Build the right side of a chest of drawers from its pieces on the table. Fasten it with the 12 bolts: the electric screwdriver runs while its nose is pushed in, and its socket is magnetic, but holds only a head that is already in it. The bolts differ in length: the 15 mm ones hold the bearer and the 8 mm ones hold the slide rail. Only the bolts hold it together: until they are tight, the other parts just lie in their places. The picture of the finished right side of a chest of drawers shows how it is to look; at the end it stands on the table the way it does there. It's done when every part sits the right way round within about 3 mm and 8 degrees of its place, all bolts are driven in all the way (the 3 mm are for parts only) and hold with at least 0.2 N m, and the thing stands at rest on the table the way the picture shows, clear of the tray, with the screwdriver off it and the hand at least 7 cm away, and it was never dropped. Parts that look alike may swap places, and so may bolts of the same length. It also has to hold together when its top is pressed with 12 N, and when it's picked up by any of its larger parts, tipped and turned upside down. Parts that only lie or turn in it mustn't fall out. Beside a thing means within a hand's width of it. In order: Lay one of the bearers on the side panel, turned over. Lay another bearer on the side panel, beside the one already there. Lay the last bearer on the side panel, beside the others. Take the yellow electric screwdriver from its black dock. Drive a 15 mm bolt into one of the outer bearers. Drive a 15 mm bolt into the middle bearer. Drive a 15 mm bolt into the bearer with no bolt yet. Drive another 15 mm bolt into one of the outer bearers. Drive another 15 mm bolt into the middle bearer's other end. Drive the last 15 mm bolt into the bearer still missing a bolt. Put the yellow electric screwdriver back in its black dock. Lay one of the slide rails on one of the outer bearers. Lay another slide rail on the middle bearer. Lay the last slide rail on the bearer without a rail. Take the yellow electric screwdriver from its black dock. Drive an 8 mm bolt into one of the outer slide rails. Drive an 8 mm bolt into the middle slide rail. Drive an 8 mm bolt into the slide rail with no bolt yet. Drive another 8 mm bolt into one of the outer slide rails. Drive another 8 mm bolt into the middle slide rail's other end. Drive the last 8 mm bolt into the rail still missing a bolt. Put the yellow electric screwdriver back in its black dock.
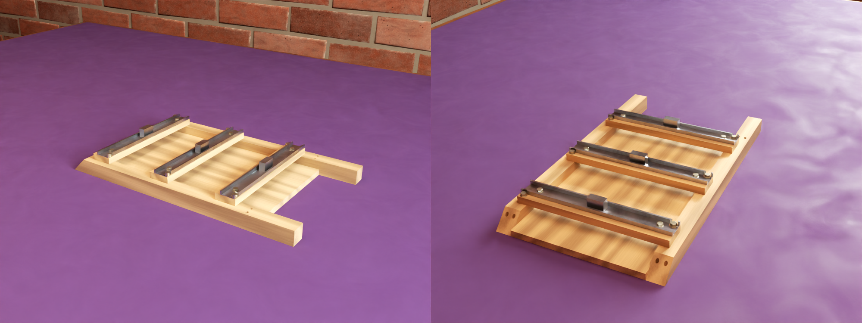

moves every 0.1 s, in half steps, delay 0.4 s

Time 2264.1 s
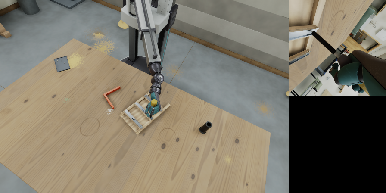C557 R519699349427512432568520430000t536564602i519531573m505529574r491526568l480527568e531677425

hold
hold
hold
Rr500501490
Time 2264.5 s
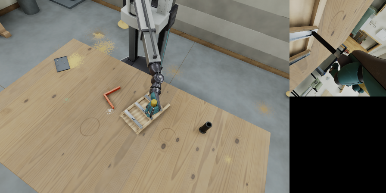C557 R519699350427512432568520430000t536564602i519531574m505529574r492526568l480527568e531677425

hold
hold
hold
Rr499501490
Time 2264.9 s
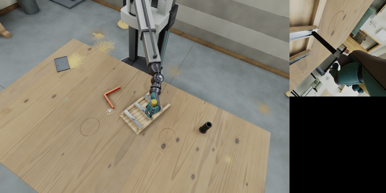C557 R519699350427512432568520430000t536564602i519531574m505529574r492526568l480527568e531677425

hold
hold
Rm500501500
hold
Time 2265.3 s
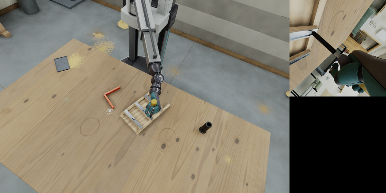C557 R519699350427512432568520430000t536564602i519531574m505529574r492526568l480527568e531677425

hold
hold
Rm500499500
hold
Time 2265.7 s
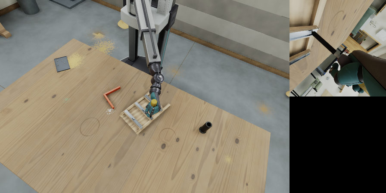C557 R519699350427512432568520430000t536564602i519531574m505529574r491526568l480527568e531677425

Rr500501490
hold
hold
hold
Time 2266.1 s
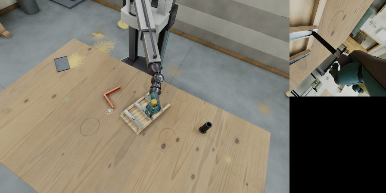C557 R519699350427512432568520430000t536564602i519531574m505529574r491526568l480527568e531677425

hold
hold
Rm500500499
Rr501501490
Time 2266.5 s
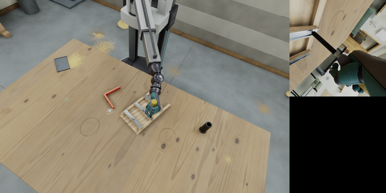C557 R519699350427512432568520430000t536564602i519531574m505529574r491526568l480527568e531677425

hold
hold
hold
hold
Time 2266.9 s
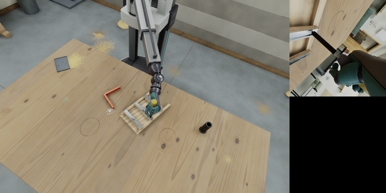C557 R519699350427512432568520430000t536564602i519531574m505529574r491526568l480527568e531677425

Rr500501490
hold
Ri502499493
hold
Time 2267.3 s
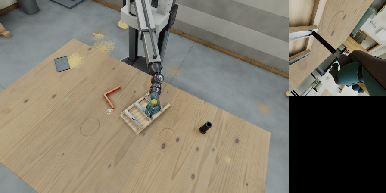C557 R519699350427512432568520430000t536564602i519531574m505529574r492526568l480527568e531677425

Rr499501490
hold
hold
Ri501500492
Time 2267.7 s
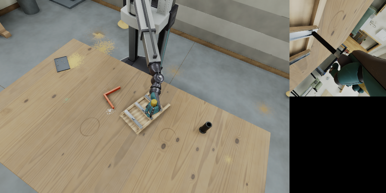C557 R519699350427512432568520430000t536564602i519531574m505529574r492526568l480527568e531677425

Rm501501499
hold
hold
Rm500500499
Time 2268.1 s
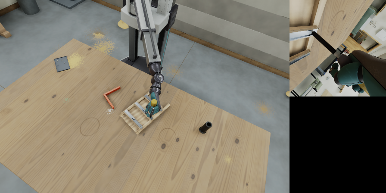C557 R519699350427512432568520430000t536564602i520531574m505529574r491526568l480527568e531677425

Ri500499493
Rr500501490
hold
Rm499499500l502500484
hold
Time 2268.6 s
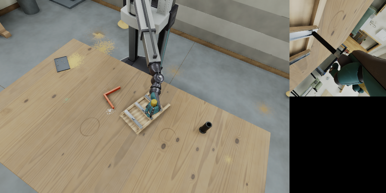C557 R519699350427512432568520430000t536564602i519532573m506529574r491526568l480527568e531677425

Rt498502499
Rt498503499
Rl503500484
Rt498503499
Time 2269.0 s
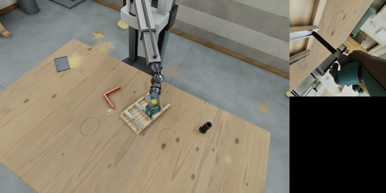C557 R519699350427512432568520430000t536564602i519532574m505529574r491526568l479527568e531677425

Rr501502490
Rt497503499
Rt497504499
hold
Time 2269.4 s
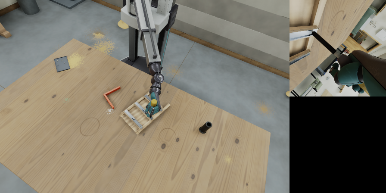C557 R519699350427512432568520430000t535564602i519532574m505529574r491526568l480527568e531677425

Ri501499492m501500499r500501490
Rt498504498
Rt498504497
Ri502498492
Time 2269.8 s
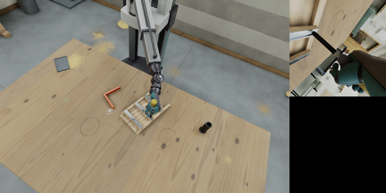C557 R519699350427512432568520430000t535565603i519532574m505529574r492526568l480527568e531677425

Rr499501490
Rt498503498l503500484
Rt499501499
hold
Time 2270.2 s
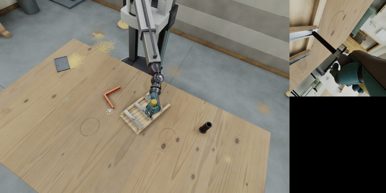C557 R519699350427512432568520430000t535565602i519532574m506529574r492526568l480527568e531677425

Rt499501500
Rm499501500
hold
hold
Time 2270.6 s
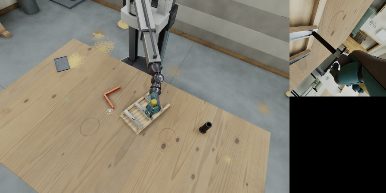C557 R519699350427512432568520430000t536564602i519531574m506529574r491526568l480527568e531677425

Rr500501490
Rm500500499
hold
hold
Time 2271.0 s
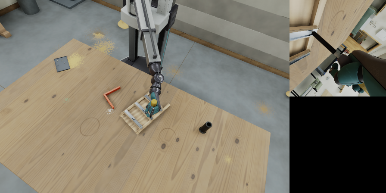C557 R519699350427512432568520430000t536564603i519531574m505529574r491526568l480527568e531677425

Ri501499492m501499499
hold
hold
hold
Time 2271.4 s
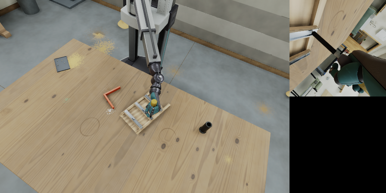C557 R519699350427512432568520430000t536564603i519531574m505529574r492526568l480527568e531677425

hold
Rl504501484
hold
Ri500499492
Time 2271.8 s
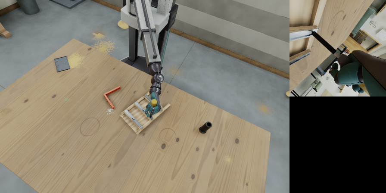C557 R519699350427512432568520430000t536564603i519531574m506529574r492526568l480527568e531677425

Rm499500500r501501490l503500484
hold
hold
Rl502500484
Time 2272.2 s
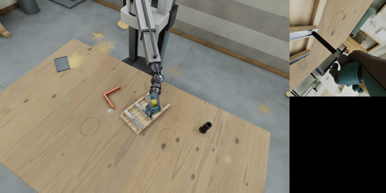C557 R519699350427512432568520430000t536564603i519531574m506529574r492526568l480528568e531677425

Rr500501490
hold
Rm501500500
Ri501499492l503500484
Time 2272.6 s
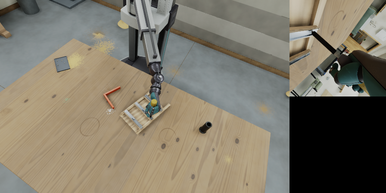C557 R519699350427512432568520430000t536564603i519531574m505529574r492526568l480527568e531677425

hold
Rr499501490
hold
hold
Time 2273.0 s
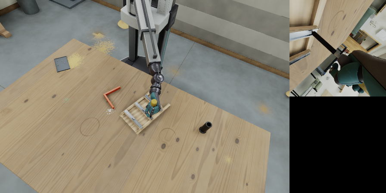C557 R519699350427512432568520430000t536564603i519531574m506529574r492526568l480527568e531677425

hold
hold
hold
hold
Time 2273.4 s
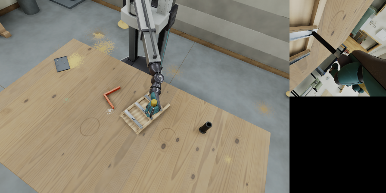C557 R519699350427512432568520430000t536564603i519531574m506529574r491526568l480527568e531677425

hold
hold
Rm499500499r500501490
Ri502499492
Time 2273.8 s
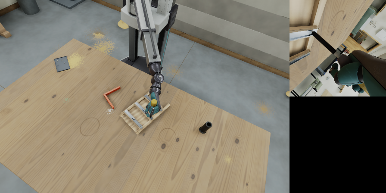C557 R519699350427512432568520430000t536564603i519531574m506529574r491526568l480527568e531677425

hold
hold
hold
hold
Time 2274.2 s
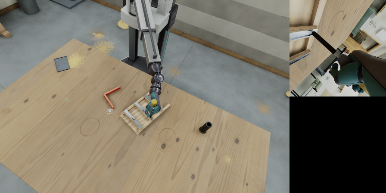C557 R519699350427512432568520430000t536564603i519531574m505529574r491526568l480527568e531677425

Rm501500499
Ri501499492
Rr501501490
hold
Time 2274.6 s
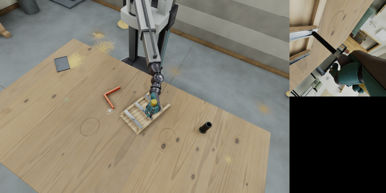C557 R519699350427512432568520430000t536564603i519531574m505529574r491526568l480527568e531677425

hold
hold
hold
Rr500501490
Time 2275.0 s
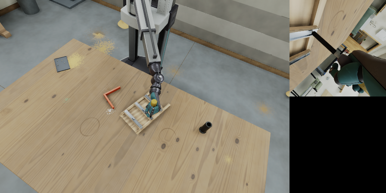C557 R519699350427512432568520430000t536564603i519531574m506529574r492526568l480527568e531677425

Ri500499492
hold
Rr499501490
Rm500499500
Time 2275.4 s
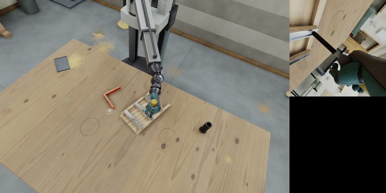C557 R519699350427512432568520430000t536564603i519531574m506529574r492526568l480527568e531677425

hold
hold
hold
Rm499500500l504500484
hold
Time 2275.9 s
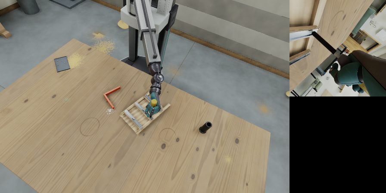C557 R519699350427512432568520430000t536564603i519531574m506529574r491526568l480527568e531677425

Ri501499492m500501500
hold
Rl503500484
Rr500501490
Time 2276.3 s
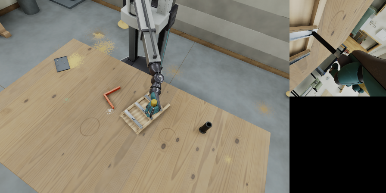C557 R519699350427512432568520430000t536564603i519531574m505528574r491526568l480527568e531677425

Rm500500499
hold
hold
hold
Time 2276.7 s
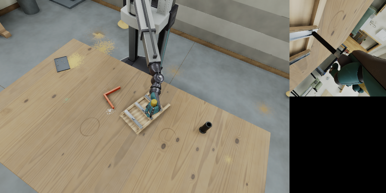C557 R519699350427512432568520430000t536564603i519531574m505529574r491526568l480528568e531677425

Rl502500484
hold
hold
Ri502499492r501501490
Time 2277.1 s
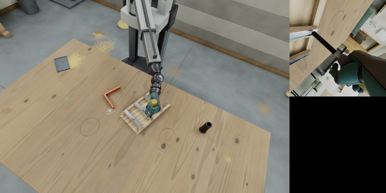C557 R519699350427512432568520430000t536564603i519531574m505529574r491526568l480527568e531677425

Rl503500484
hold
hold
hold
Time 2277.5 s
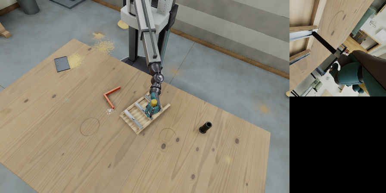C557 R519699350427512432568520430000t536564603i519531574m505529574r491526568l479527568e531677425

Rr500501490
Ri501499492
hold
Rr499501490
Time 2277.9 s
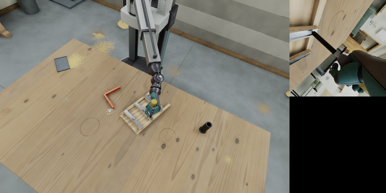C557 R519699350427512432568520430000t536564603i519531574m505529574r492526568l480527568e531677425

hold
hold
hold
Rl503500484
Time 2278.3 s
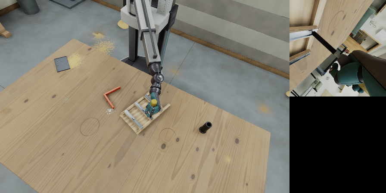C557 R519699350427512432568520430000t536564603i519531574m505529574r492526568l480527568e531677425

Ri500499492
hold
hold
hold
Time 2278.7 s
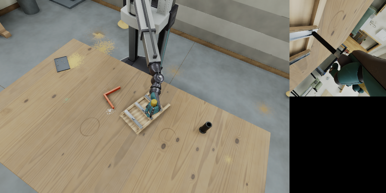C557 R519699350427512432568520430000t536564603i519531574m505529574r491526568l480527568e531677425

hold
hold
Rr500501490
hold
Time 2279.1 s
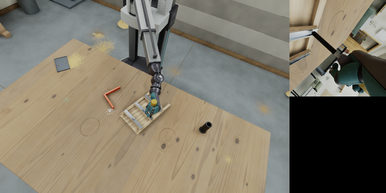C557 R519699350427512432568520430000t536564603i519531574m505529574r491526568l480527568e531677425

hold
Ri501499492
hold
hold
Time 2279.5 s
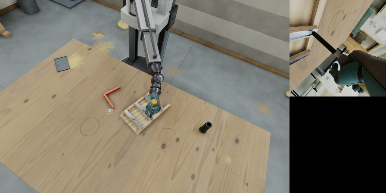C557 R519699350427512432568520430000t536564603i519531574m505529574r491526568l480527568e531677425

Rm500499499
hold
Rr501501490
hold
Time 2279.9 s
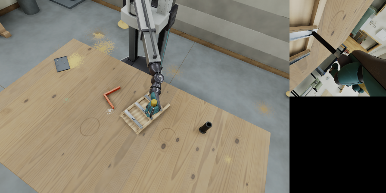C557 R519699350427512432568520430000t536564603i519531574m505529574r491526568l480527568e531677425

hold
hold
hold
Rm501501500r500501490
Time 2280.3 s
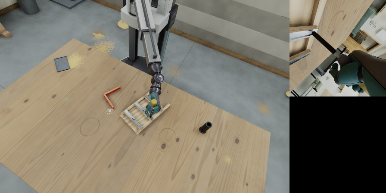C557 R519699350427512432568520430000t536564603i519531574m505528574r492526568l480527568e531677425

Ri502499492
hold
Rr499501490
Rm499500500
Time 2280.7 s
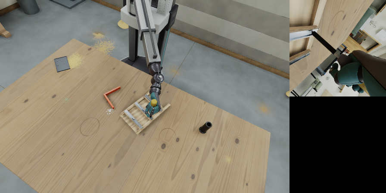C557 R519699350427512432568520430000t536564603i519531574m505528574r492526568l480527568e531677425

hold
Ri501499492
hold
hold
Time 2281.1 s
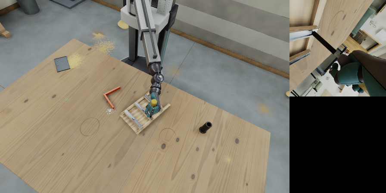C557 R519699350427512432568520430000t536564603i519531574m506529574r492526568l480527568e531677425

hold
Rm500500499
hold
hold
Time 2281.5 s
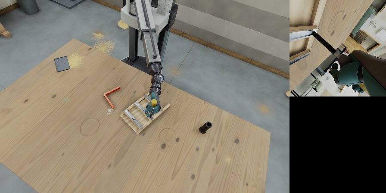C557 R519699350427512432568520430000t536564603i519531574m505529574r491526568l480527568e531677425

Ri500499492r500501490
hold
hold
hold
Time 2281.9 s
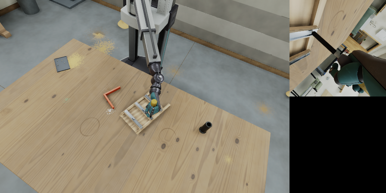C557 R519699350427512432568520430000t536564603i519531574m505529574r491526568l480527568e531677425

hold
hold
hold
Rm501500500
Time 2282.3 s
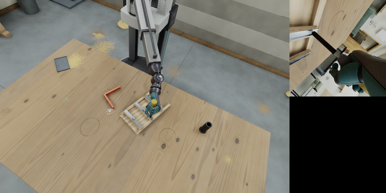C557 R519699350427512432568520430000t536564603i519531574m505529574r492526568l480527568e531677425

hold
Ri501499492
Rr501501490
hold
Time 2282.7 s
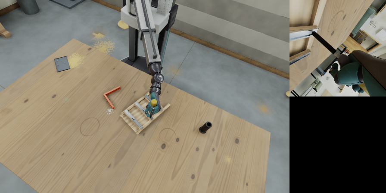C557 R519699350427512432568520430000t536564603i519531574m505529574r492526568l480527568e531677425

hold
Rm499500499
hold
Rr500501490
